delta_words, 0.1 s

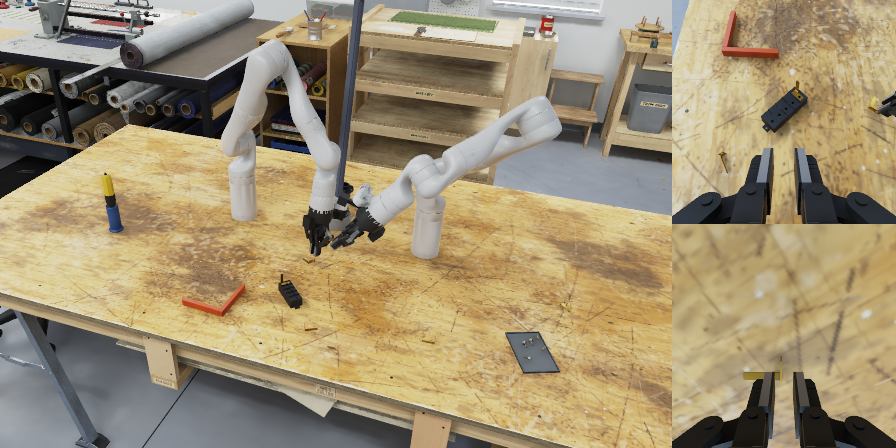R -33 1023 1511, -11 99 -9, 64 0 -77, 13. L 35 843 1282, -64 74 21, 31 0 95, 15. Camera 1078, 2 53 85, 100 -3 0

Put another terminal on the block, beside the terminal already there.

R down 1 tipaway 0 L right 0 tipaway 0
